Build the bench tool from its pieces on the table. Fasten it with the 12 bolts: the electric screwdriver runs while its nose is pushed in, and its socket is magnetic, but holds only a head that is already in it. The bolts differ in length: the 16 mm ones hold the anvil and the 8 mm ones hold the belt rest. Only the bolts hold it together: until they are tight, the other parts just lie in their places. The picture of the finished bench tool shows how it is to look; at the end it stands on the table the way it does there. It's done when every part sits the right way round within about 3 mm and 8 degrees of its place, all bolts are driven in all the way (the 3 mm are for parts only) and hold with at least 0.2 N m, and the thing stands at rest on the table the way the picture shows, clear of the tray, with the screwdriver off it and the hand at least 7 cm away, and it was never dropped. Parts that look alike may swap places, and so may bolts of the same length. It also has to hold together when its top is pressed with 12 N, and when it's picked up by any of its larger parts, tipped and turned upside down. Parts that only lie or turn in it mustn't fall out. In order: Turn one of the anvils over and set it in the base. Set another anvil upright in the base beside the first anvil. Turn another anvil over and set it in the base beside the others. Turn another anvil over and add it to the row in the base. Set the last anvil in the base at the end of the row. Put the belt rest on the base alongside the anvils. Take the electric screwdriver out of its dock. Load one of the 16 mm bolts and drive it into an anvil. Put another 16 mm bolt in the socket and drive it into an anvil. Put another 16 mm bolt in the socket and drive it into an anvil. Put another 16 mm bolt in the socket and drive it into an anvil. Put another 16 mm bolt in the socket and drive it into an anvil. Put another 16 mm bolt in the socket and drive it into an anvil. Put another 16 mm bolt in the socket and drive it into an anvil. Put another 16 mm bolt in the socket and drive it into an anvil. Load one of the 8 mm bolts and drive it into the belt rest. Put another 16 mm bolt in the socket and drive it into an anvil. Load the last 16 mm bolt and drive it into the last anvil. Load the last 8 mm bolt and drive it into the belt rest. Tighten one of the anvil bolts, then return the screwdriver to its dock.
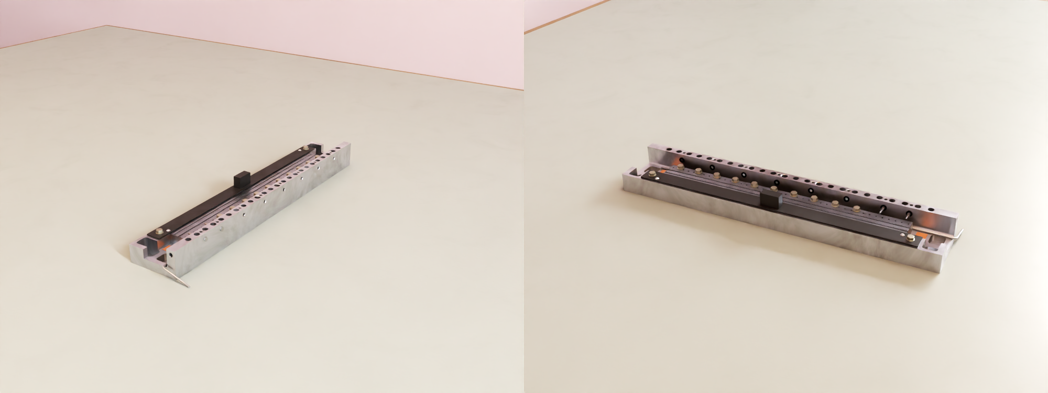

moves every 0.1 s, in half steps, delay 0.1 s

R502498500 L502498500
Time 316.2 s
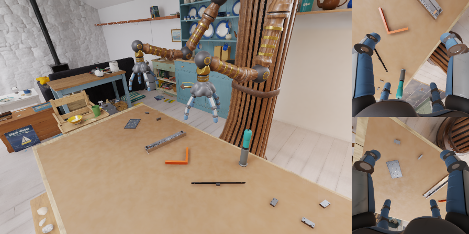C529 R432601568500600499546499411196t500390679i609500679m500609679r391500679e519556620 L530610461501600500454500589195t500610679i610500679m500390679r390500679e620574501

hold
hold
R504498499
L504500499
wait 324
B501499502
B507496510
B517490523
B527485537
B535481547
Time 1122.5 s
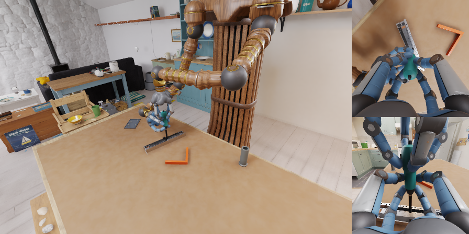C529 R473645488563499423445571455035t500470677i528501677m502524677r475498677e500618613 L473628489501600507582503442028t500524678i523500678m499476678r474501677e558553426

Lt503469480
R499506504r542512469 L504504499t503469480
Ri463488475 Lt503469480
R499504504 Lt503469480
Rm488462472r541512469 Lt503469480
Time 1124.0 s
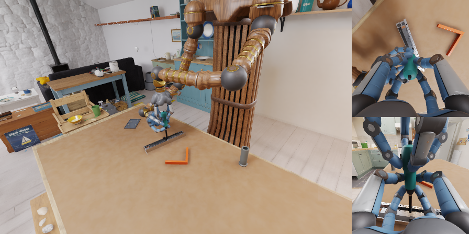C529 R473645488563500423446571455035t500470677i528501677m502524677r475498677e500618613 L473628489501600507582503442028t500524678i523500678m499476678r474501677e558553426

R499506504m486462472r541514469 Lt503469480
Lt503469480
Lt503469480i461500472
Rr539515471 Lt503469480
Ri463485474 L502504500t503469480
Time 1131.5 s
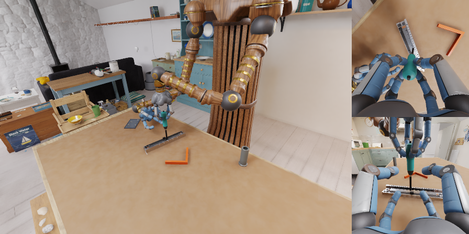C529 R455647510563500422445571456090t500445679i554500679m500555679r445500679e508621595 L472628489501600507582504443028t500523677i523499678m500475679r475500676e566592452

Lm499543470
hold
hold
hold
Lm498543470
Li459499470r541501470
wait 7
Lr542501470
hold
hold
hold
Lm499542470
Lr542501469
hold
Li459499470
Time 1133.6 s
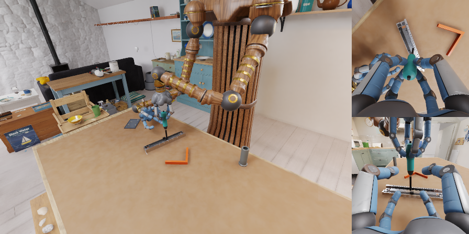C529 R455647510563500422445571456090t500445679i554500679m500555679r445500679e507621595 L472628489500600507582504443028t500523677i523499678m500475679r475500677e566592452

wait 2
Rt500496501i506500502m500503501r494500502
Rt500482504i525500504m500518504r472500504
Rt500463504i559500498m500537504r437500496
Rt500457500i571500485m500546499r426500483
Rt500466496i556500481m500537496r441500477
Ri528500485 Lm498542471
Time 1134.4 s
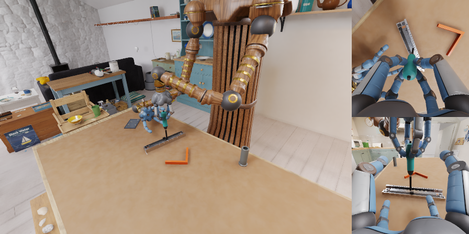C529 R455647510563500422445571456160t500409683i609500679m500589683r387500678e507621595 L472628489500600507582504443028t500523677i523499678m500475679r475500677e566592452

Rt500491497i516500489r486500489
Ri512500491
Rt500499499 Li459499471
Rr497500497
hold
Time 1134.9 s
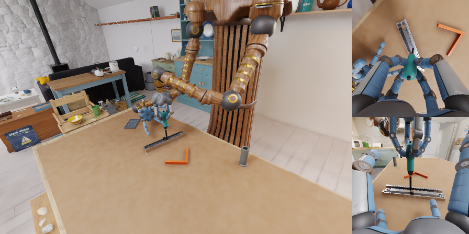C529 R455647510563500422445571456196t500390679i645500658m500609679r356500660e507621595 L472628489500600507582504443028t500523677i523499678m500475679r475500677e566592452

Re490498512 Lm499542471
hold
Re488496519
hold
Re488496519 Lt501469479
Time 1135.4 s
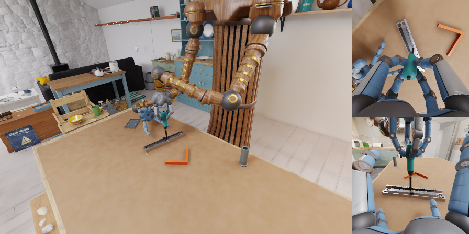C529 R455647510563500422445571456196t500391678i646500658m500609679r357500660e506621597 L472628489500600507582504443028t500523677i523499678m500475679r475500677e566592452

Re486496521
Re486496521
Re484496522 Lr543501468
Re485494524
Re483494524
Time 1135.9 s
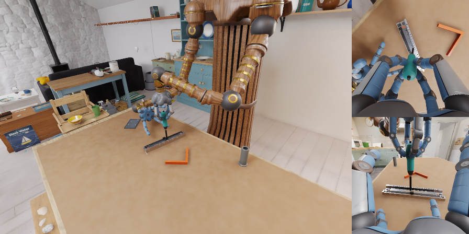C529 R455647510563500422445571456196t500391678i646500658m500609679r357500660e504620603 L472628489500600507582504443028t500523677i523499678m500475679r475500677e566592452

Re481492525
R502498500e479490527
Re477490527 Lt501469479
Re476488530 Lt501469479
Re476488530 Lt501469479
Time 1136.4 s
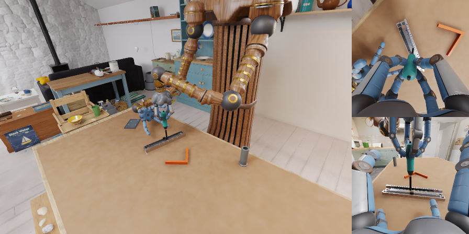C529 R455647510563500422445571456196t500391678i646500658m500609679r357500660e500618610 L472628489500600507582504443028t500523677i523499678m500475679r475500677e566592452

Re472486532 Lt501469479
Re470482533 Lt501469479i460499471
Re468480531 Lt501469479
Re466480532 Lt501469479
Re464478532 Lt501469479
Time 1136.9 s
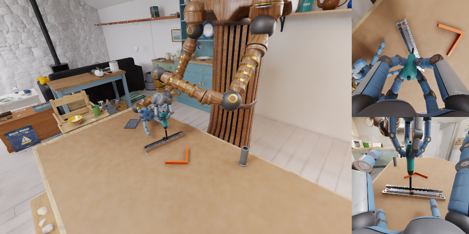C529 R455647510563500422445571455196t500391678i646500658m500609679r357500660e494615619 L472628489500600507582504443028t500523677i523499678m500475679r475500677e566592452

Re463476528 Lt501469479r543500468
Re471480518 Lt501469479
Lt501469479
Lt501469479
Lt501469479
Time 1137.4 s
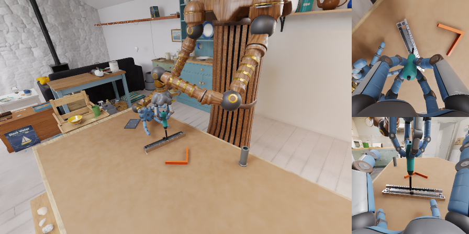C529 R455647510563500422445571456196t500391678i646500658m500609679r357500660e487610625 L472628489500600507582504443028t500523677i523499678m500475679r475500677e566592452

Lt501469479
Lt501469479
Lt501469479
Lt501469479
Lt501469479
Lt501469479
Lt501469479i460499472r543500467
Lt501469479m499541472
Lt501469479
Lt501469479
Lt501469479
Lt501469479
Lt501469479
Lt501469479
Rt500503500m500498499r497500497 Lt501469479
R497488505498498511500t500506500m500495499 L504498501t501469479
R490476510495498524500t500508500m500494499 L504490501t501469479e493486487
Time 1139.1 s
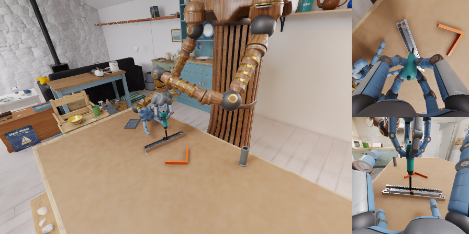C529 R455647510563501422445570455196t500393679i646500658m500608679r357500660e488610625 L472628489500600507582504443028t500523677i523499678m500475679r475500676e566592452

R485470515489496537500t500504500m500495500r497500497 L504484499t501469479e491478477
R482470520488494548500t500504500m500494500 L504474499t501469479e489474476
R478472523485492554500t500508500m500489500 L502454500t501469479e482456465
R475476526485488556500t500509500m500488500 L502440502500500500500t501469479e476436452
R472480524486486558500t500508500m500488500 L500422500t501470479m499542471e469416441
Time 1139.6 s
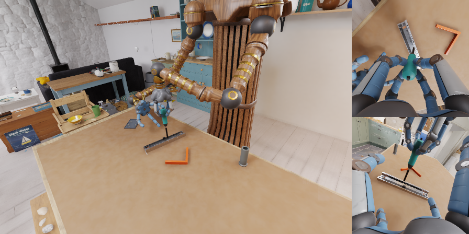C529 R449640515563518425425536445171t500404679i646500658m500595679r358500661e485607631 L473621489500600507582503443028t500523677i523499678m500475679r475500677e564586447

R470482523484484559500t500506500m500494500 L498410500t501470479e464396438
R470486523485480556500t500505500m500492500 L487404505t501470479e455378444
R470490525487476556500t500506500m500493500 L474404512t501470480e448366456
R471494527487474556500t500507500m500489500 L465406518t501470480e445360471
R473496526487472554500t500508500m500488500 L459406519t501470480e446360485
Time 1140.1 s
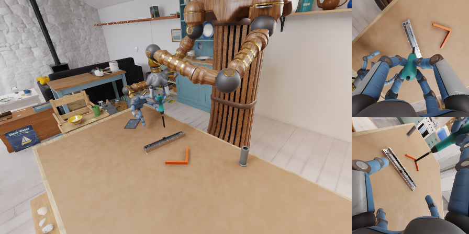C529 R441638521561540431428490431150t500413679i646500658m500583679r358500661e478600637 L469600490501600506582503443028t500523677i523498678m500475679r475499677e554557432

R474498524487470554500t500508500m500488500 L457408521t501470480e449372499
R474502524489468553500t500507500m500488500 L457408521t501470479e453390512
R472504524490466551500t500507500m500488500 L460406523t501470479
R472504524492464549500t500507500m500489500 L462408522t501470479e458436533
R472508522492462547500t500509500m500488500 L464418524t501470479r544501466e460438535
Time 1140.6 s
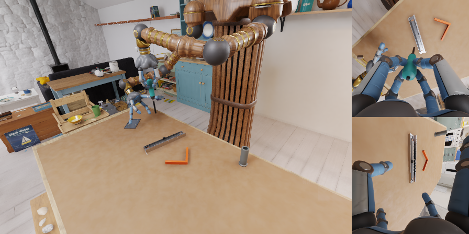C529 R431639529553563443472450418118t500427679i646500658m500564679r358500661e471593641 L456574496501600507582503443028t500523677i523498678m500475679r475499677e541526432

R472508522493458546500t500512500m500494500 L466426524t501470479e466424532
R474508522495456544500t500512500m500492500e464466506 L473436518t501470479e473434528
R474508522495456544500t500512500m500493500 L480444510t501470479
R474510522497454542500t500512500m500489498 L487458505t501470480
R477512519498452539500t500512500m500488493 L491470504t501470480r544500466
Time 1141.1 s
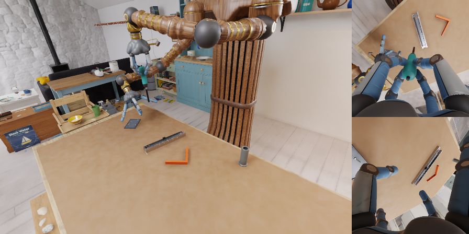C529 R422643536543580458529444423087t500444679i646500658m500551679r358500661e463585643 L447557501501600507582503443028t500523677i523498678m500475679r475499677e533509440

R476512521500450537500t500512495m500489491e467464499 L497482503t501470480
R473514526502448536500t500512489m500492491 L502492502t501470480
R473516526503448534500t500511487m500491490 Lt501470480m499543470
R474516524505446532500t500511489m500489493 L504496499t501470480
R474516524506446529500t500510494m500489496 Lt501470480
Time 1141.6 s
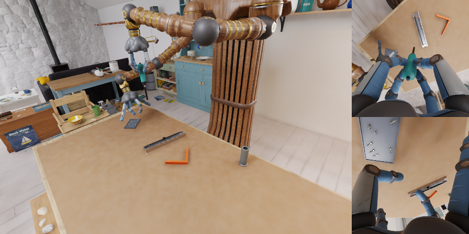C529 R414648543530592476578462451051t500464667i646500658m500534665r358500661e456576644 L446554501501600507582503443028t500523677i523498678m500475679r475499677e532508441

R472518524506444527500m500490499e469464490 Lt501470480
R472520522507444525500m500488500 Lt501470480
R474520522511444522500t500502500m500488500 Lt501470480
R476526521510450520500t500503500m500489499 Lt501470480
R479534517510456516500t500504500m500494499 Lt501470480
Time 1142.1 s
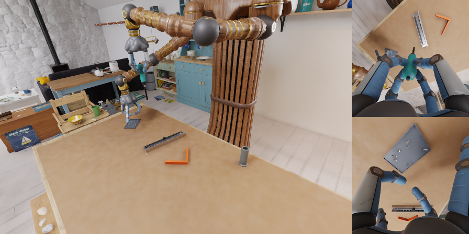C529 R405655550515599495599485499025t500473663i646500658m500517664r358500661e449567642 L446554501501600507582503443028t500523677i523498678m500475679r475499677e532508441

R488542513506474511500t500506500m500496499 Lt501470480i460500473
R499546506503490505500t500510500 Lt501470480
R504538501t500506500m500499500 Lt501470480
R504526499t500503497i498500502m500493495r498500498 Lt501470480
R504512499t500508492i495500504m500484487r501500501 Lt501470480
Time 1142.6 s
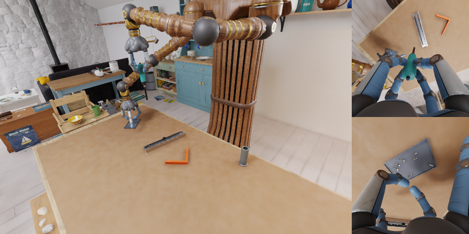C529 R402666552510600501598490515009t500483663i646500658m500512662r358500661e448568639 L446554501501600507582503443028t500523677i523499679m500475679r475499676e532508441

Rt500513489i492500506m500478481r504500504 Lt501470480
Ri492500506m500483485r507500505 Lt501470480
Rt500508494i492500506m500487489r508500506 Lt501470480
Rt500507496i492500506m500489491r508500506 Lt501470480
Rt500506496i492500505m500490491r508500505 Lt501470480
